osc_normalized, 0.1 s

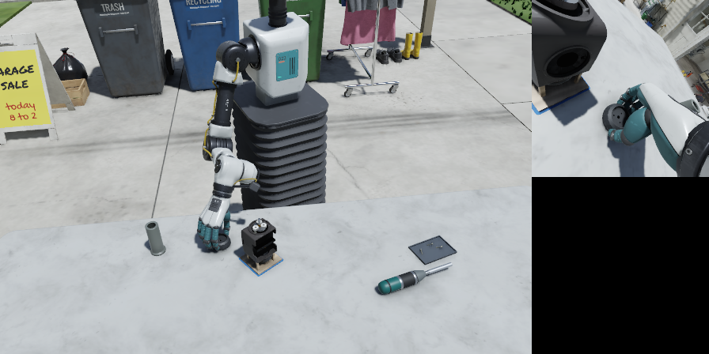R 479 -416 782, 2 -2 -100, 65 -76 2, 50, tips 15 14 124, 21 79 125, 3 80 125, -12 74 122, -27 76 109. Base. Camera 1513 -625 1750, -77 28 -58, 38 92 -6

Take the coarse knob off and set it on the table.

[0.001, -0.001, -0.007, 0.000, 0.000, 0.000, 0.26, 0.000, 0.000, 0.000, 0.000, 0.000, 0.000, 0.000, 0.000, 0.000, 0.000, 0.000, 0.000, 0.000, 0.000, 0.000, 0.000, 0.000, 0.000]
